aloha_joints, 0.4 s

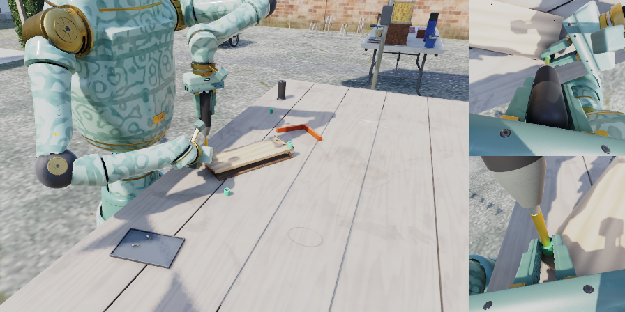R joints 26 32 -59 107 99 -56 130, 303 27 55, -15 87 -47, 98 17 1, 17. L joints 107 16 -107 128 115 -87 100, 302 35 197, -1 0 -100, -57 -82 1, 36. Torso joints 326. Base. Camera 812 -804 577, -38 79 -48, 90 44 0
[1.870, 0.288, -1.859, 2.230, 2.002, -1.522, 1.754, 0.33, 0.445, 0.567, -1.024, 1.867, 1.732, -0.975, 2.272, 0.15, 0.326, 0.000, 0.000, 0.000]

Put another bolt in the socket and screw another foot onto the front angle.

[1.921, 0.296, -1.831, 2.240, 2.069, -1.531, 1.744, 0.23, 0.445, 0.566, -1.023, 1.862, 1.740, -0.977, 2.261, 0.08, 0.326, 0.000, 0.000, 0.000]
